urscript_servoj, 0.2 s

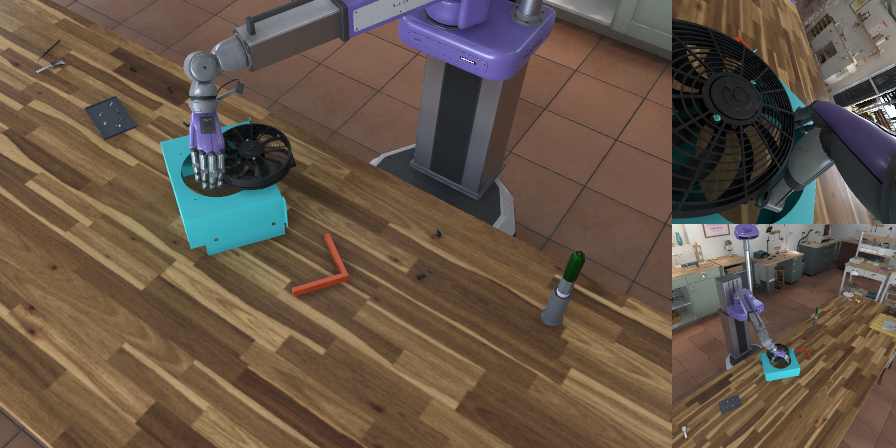R joints 24 87 215 34 -72 -85, 762 -214 144, 10 -12 -99, 63 78 -3, 93, tips 15 -14 120, 21 108 117, 4 109 121, -13 110 117, -28 104 97. Torso joints 650. Base. Camera 1533 699 1344, -51 -37 -77, -59 81 0
servoj([0.4235, 1.5116, 0.215, 0.5873, -1.2532, -1.4786])
rq_move(0)
set_thumb([0.015, -0.014, 0.120])
set_index([0.021, 0.108, 0.117])
set_middle([0.004, 0.109, 0.121])
set_ring([-0.013, 0.110, 0.117])
set_little([-0.028, 0.104, 0.097])
set_torso([0.650])
set_base([0.000, 0.000, 0.0000])

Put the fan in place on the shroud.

servoj([0.4240, 1.5114, 0.215, 0.5874, -1.2534, -1.4795])
rq_move(10)
set_thumb([0.015, -0.004, 0.122])
set_index([0.021, 0.101, 0.119])
set_middle([0.004, 0.106, 0.121])
set_ring([-0.013, 0.108, 0.119])
set_little([-0.028, 0.104, 0.096])
